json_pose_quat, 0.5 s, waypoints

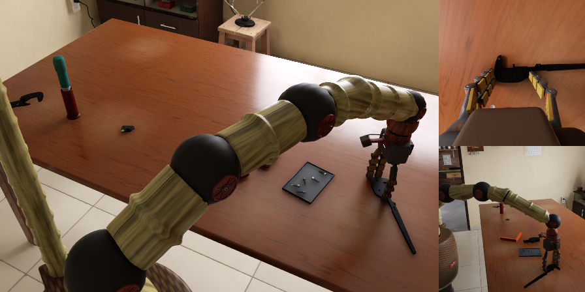R 844 63 18, -1 0 -100, -51 -86 0, 85. Base. Camera -15 -418 901, 41 64 -65, 84 -54 0
{"arm": {"position": [0.844, 0.063, 0.018], "rotation": [0.001, -0.964, 0.264, 0.003], "gripper": 0.085}, "base": [0.000, 0.000, 0.000]}

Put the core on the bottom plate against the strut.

{"arm": {"position": [0.845, 0.063, 0.023], "gripper": 0.075}}
